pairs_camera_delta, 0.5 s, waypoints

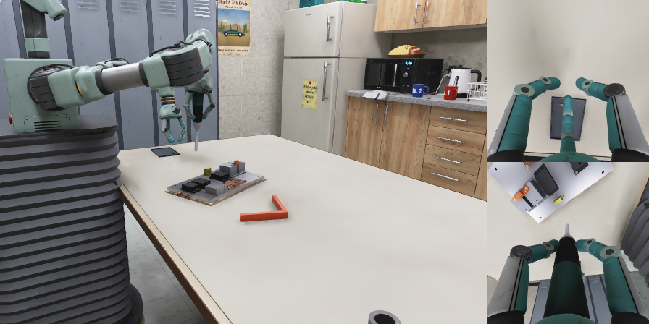R -160 -165 1264, -10 89 45, -98 -17 10, 27, tips 0 -23 146, 19 10 146, -18 9 146. L -298 -97 1565, 14 99 8, -47 14 -87, 29, tips 0 23 147, 20 -11 147, -19 -11 147. Base. Camera 421, 1 -96 -27

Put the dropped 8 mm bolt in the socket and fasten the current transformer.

R: position x=+18 y=+11 z=-34 rotation rx=-8.6 ry=-4.1 rz=-7.6 grip=-15 thumb thumb_x=-1 thumb_y=+31 thumb_z=-18 index index_x=-32 index_y=-20 index_z=-25 middle middle_x=+34 middle_y=-25 middle_z=-31 | L: position x=-26 y=+11 z=+74 rotation rx=+11.0 ry=-3.2 rz=+8.1 grip=+1 thumb thumb_x=+0 thumb_y=+0 thumb_z=+0 index index_x=+0 index_y=-1 index_z=+0 middle middle_x=+0 middle_y=+0 middle_z=+0 | base forward=+0 left=+0 turn_left=+0.0
